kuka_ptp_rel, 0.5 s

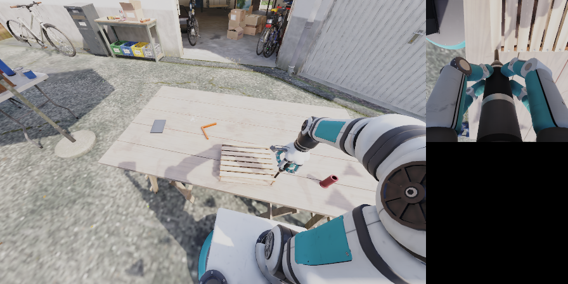R joints 10 -2 131 2 50 36, 422 -57 982, 1 2 -100, 68 -73 -1, 29, tips 0 -22 145, 22 -7 145, 13 18 145, -13 18 144, -21 -7 145. Torso joints 637. Base. Head 13 51. Camera 15 203 1577, 61 14 -78, 22 -97 0

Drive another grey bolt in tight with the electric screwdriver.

PTP_REL {A1 0.64, A2 0.25, A3 -0.05, A4 0.02, A5 -0.19, A6 -0.66}
GRIP(14.0)
SET_middle({middle_x -1.1, middle_y -0.1, middle_z -1.0})
